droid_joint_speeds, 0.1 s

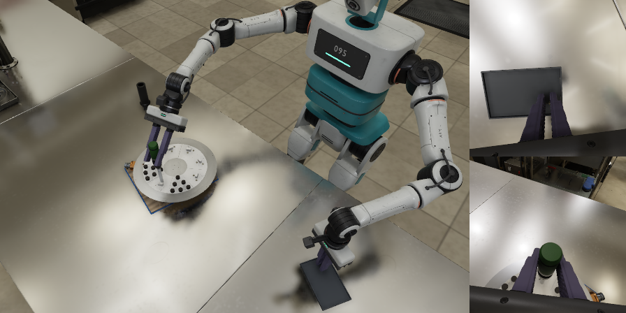R joints 85 30 -91 57 -95 39 5, 770 -190 182, 65 28 -70, 40 -92 0, 30. L joints 59 46 -64 71 -110 86 5, 534 368 18, 0 0 -100, -27 -96 0, 10. Torso joints 354. Base. Camera 1029 515 1025, -43 -49 -76, -77 64 1

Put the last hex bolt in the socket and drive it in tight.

[0.00, -0.01, 0.00, -0.01, 0.00, 0.00, -0.01, 1.00, -0.01, 0.01, 0.00, 0.02, 0.01, 0.01, 0.03, 0.80, 0.000, 0.000, 0.000, 0.00]
